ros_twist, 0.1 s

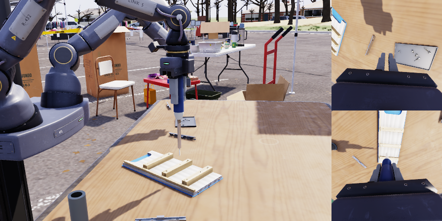R 571 -83 1016, -1 0 -100, 37 93 0, 30. L 483 408 874, -1 -40 -92, -10 91 -40, 9. Base. Camera 738 -965 1231, -22 94 -27, 98 22 -4

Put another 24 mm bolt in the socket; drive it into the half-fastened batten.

right_twist: {linear: {x: 0.084, y: -0.136, z: -0.070}, angular: {x: 0.01, y: 0.01, z: 0.19}}
right_gripper: {position: 0.000}
left_twist: {linear: {x: 0.042, y: 0.163, z: -0.076}, angular: {x: 0.75, y: -0.28, z: -1.00}}
left_gripper: {position: 0.009}
cmd_vel: {linear: {x: 0.000, y: 0.000}, angular: {z: 0.00}}
